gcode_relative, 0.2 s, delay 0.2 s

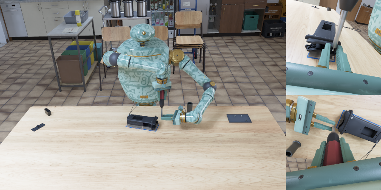R 431 131 217, -3 -1 -100, 34 -94 0, 30. L 433 141 75, -26 -95 -16, -96 26 0, 15. Base. Camera 1936 128 1078, -87 -7 -48, -6 100 -4

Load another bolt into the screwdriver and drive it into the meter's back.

T1 G91 G1 X0.0 Y0.0 Z0.0 A0.0 B0.0 C0.0 S0.0
T2 G91 G1 X0.6 Y5.2 Z0.1
